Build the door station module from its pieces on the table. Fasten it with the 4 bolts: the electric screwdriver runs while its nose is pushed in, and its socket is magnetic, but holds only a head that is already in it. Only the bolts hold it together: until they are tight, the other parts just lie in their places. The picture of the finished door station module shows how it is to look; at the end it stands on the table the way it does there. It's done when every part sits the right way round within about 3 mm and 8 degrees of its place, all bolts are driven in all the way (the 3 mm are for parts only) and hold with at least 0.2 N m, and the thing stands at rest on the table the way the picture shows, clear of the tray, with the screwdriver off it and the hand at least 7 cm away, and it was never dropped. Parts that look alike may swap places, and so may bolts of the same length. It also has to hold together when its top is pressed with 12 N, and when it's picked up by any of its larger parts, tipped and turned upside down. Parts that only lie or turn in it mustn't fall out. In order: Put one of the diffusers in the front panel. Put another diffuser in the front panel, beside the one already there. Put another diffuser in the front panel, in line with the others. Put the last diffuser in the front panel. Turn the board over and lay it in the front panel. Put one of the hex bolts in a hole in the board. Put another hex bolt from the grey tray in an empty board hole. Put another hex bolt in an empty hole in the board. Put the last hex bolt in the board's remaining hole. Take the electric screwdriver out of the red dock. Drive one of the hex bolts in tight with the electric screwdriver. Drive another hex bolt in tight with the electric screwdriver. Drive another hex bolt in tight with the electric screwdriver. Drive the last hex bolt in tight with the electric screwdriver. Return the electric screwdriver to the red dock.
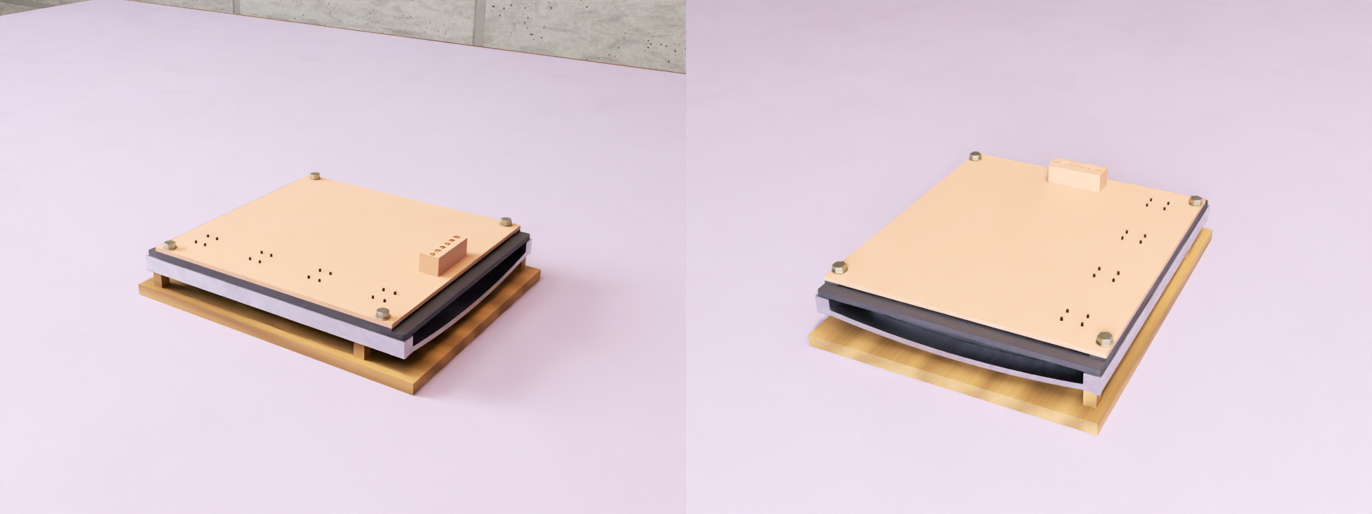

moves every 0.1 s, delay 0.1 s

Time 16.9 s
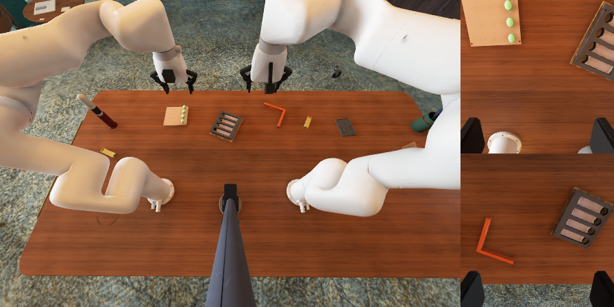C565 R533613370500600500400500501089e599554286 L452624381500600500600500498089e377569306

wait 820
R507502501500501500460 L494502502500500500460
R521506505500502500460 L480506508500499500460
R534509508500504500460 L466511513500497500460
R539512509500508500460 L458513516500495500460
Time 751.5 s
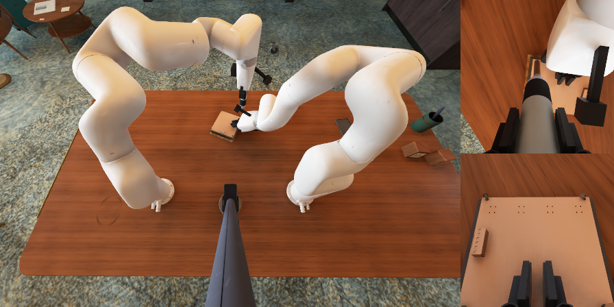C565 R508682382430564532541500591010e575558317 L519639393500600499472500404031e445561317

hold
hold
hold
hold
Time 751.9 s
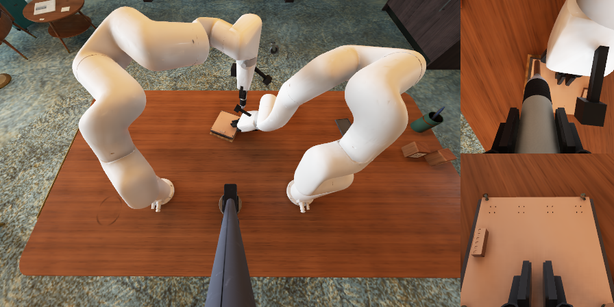C565 R508682382430564532541500591010e575558317 L519639393500600499472500404031e445561317

hold
hold
hold
hold
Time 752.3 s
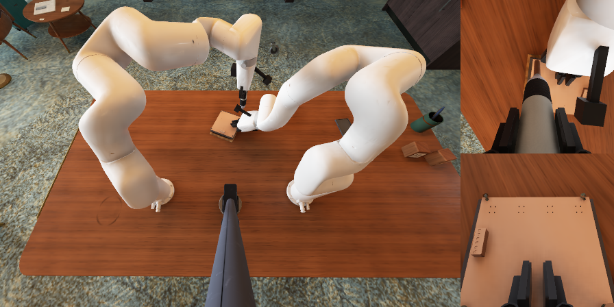C565 R508682382430564532541500591010e575558317 L519639393500600499472500404031e445561317

hold
hold
hold
hold
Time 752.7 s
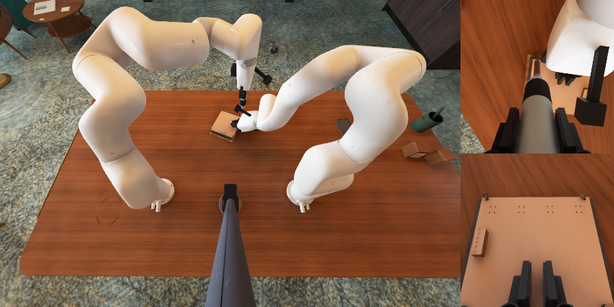C565 R508682382430564532541500591010e575558317 L519639393500600499472500404031e445561317

hold
hold
hold
hold
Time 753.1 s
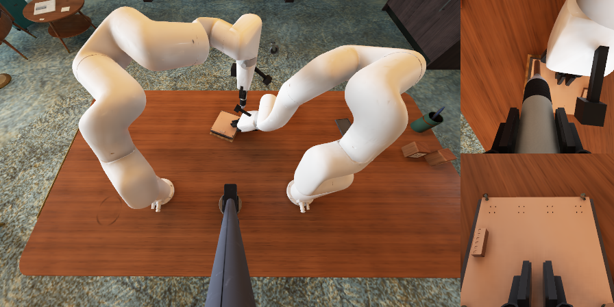C565 R508682382430564532541500591010e575558317 L519639393500600499472500404031e445561317

hold
hold
hold
hold
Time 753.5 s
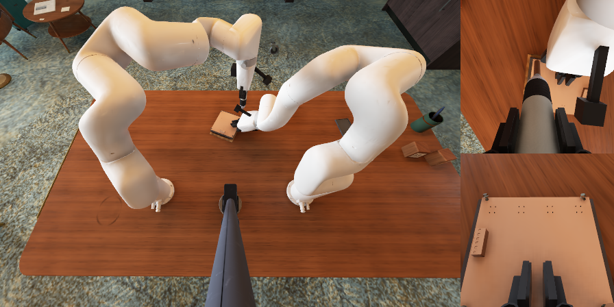C565 R508682382430564532541500591010e575558317 L519639393500600499472500404031e445561317

hold
hold
hold
hold
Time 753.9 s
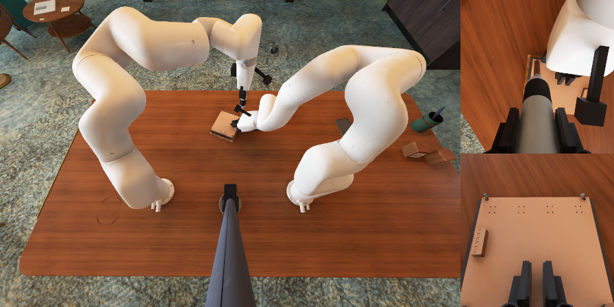C565 R508682382430564532541500591010e575558317 L519639393500600499472500404031e445561317

L500497500
L500492500
L501486501
L501484502
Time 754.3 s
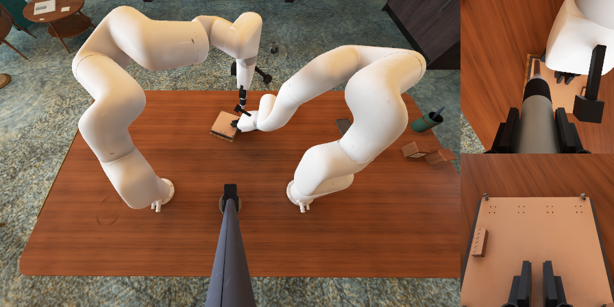C565 R508682382430564532541500591010e575558317 L519637393500600499472500404031e445561317

L500487501
hold
L500497500
hold
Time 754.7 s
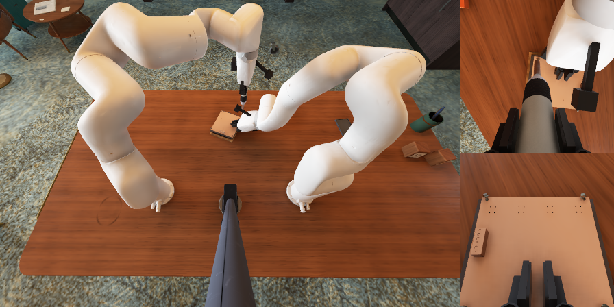C565 R508682382430564532541500591010e575558317 L519633393500600500472500404031e445561317

hold
hold
hold
hold
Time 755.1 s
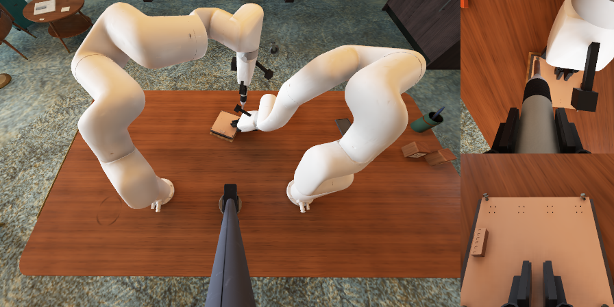C565 R508682382430564532541500591010e575558317 L519633393500600499472500404031e445561317

hold
hold
hold
hold
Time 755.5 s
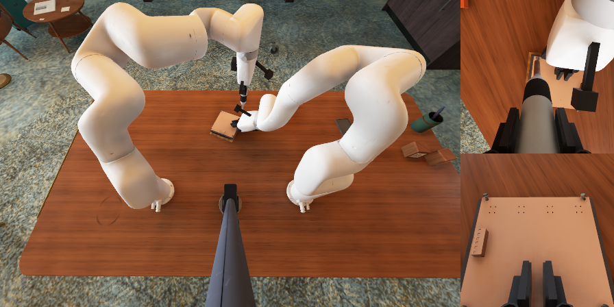C565 R508682382430564532541500591010e575558317 L519633393500600499472500404031e445561317

hold
hold
hold
hold
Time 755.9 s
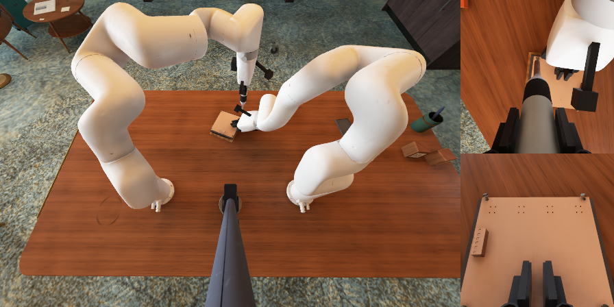C565 R508682382430564532541500591010e575558317 L519633393500600499472500404031e445561317

hold
hold
hold
hold
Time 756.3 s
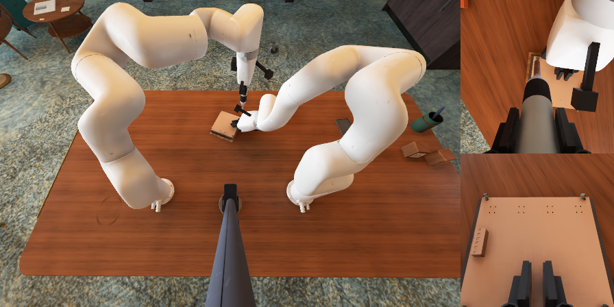C565 R508682382430564532541500591010e575558317 L519633393500600499472500404031e445561317

hold
hold
hold
hold
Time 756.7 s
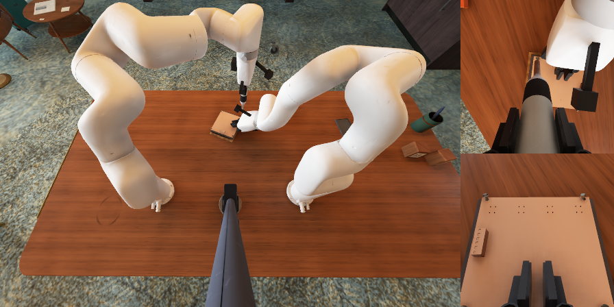C565 R508682382430564532541500591010e575558317 L519633393500600499472500404031e445561317

hold
hold
hold
hold
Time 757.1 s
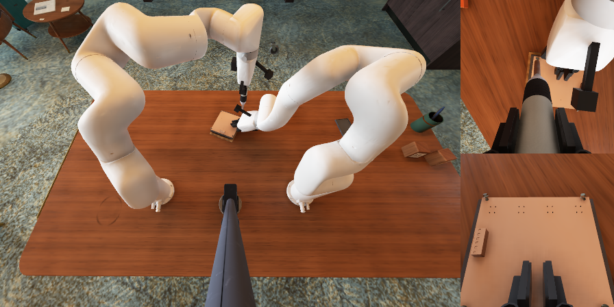C565 R508682382430564532541500591010e575558317 L519633393500600499472500404031e445561317

hold
hold
hold
hold
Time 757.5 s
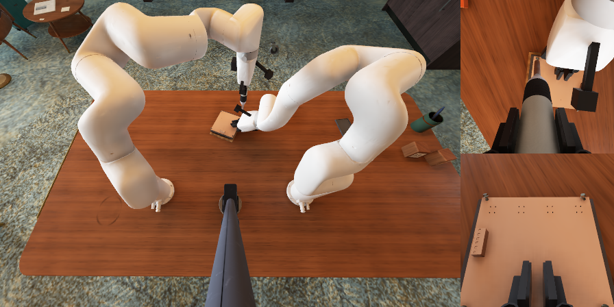C565 R508682382430564532541500591010e575558317 L519633393500600499472500404031e445561317

hold
hold
hold
hold
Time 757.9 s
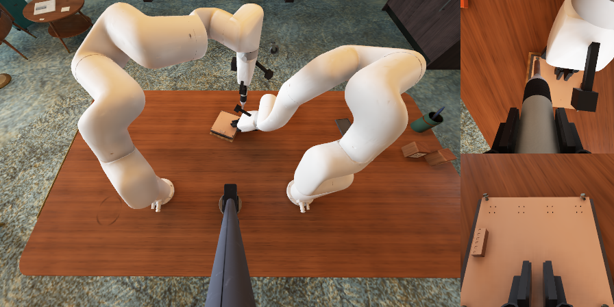C565 R508682382430564532541500591010e575558317 L519633393500600499472500404031e445561317

hold
hold
hold
hold
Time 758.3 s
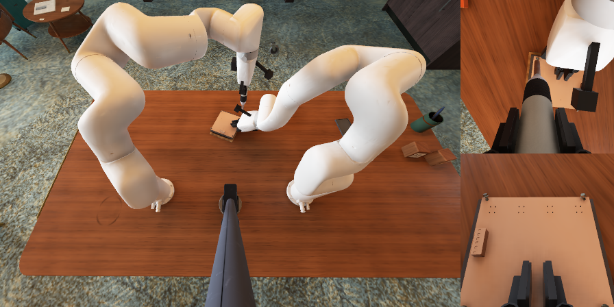C565 R508682382430564532541500591010e575558317 L519633393500600499472500404031e445561317

hold
hold
hold
hold
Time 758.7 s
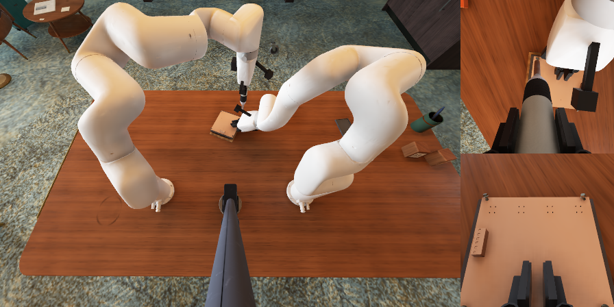C565 R508682382430564532541500591010e575558317 L519633393500600499472500404031e445561317

hold
hold
hold
hold
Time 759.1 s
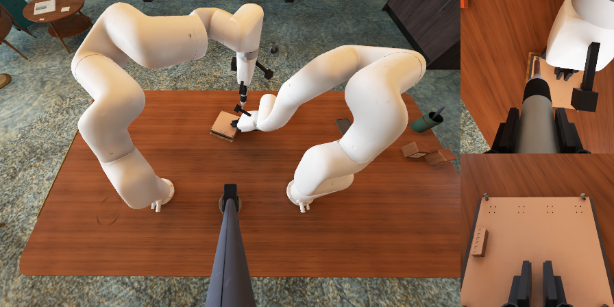C565 R508682382430564532541500591010e575558317 L519633393500600499472500404031e445561317

hold
hold
hold
hold
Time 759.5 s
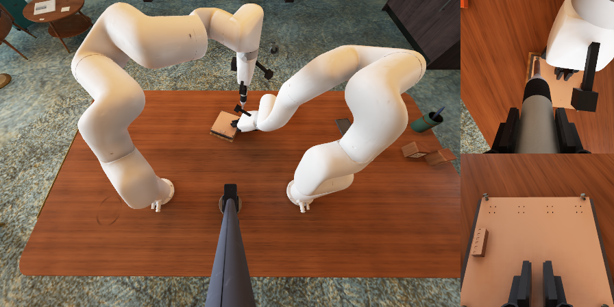C565 R508682382430564532541500591010e575558317 L519633393500600499472500404031e445561317

hold
hold
hold
hold
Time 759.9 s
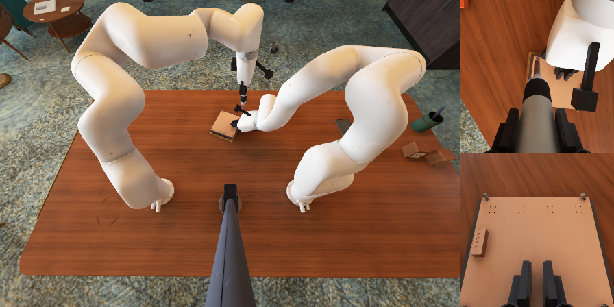C565 R508682382430564532541500591010e575558317 L519633393500600499472500404031e445561317

hold
hold
hold
hold
hold
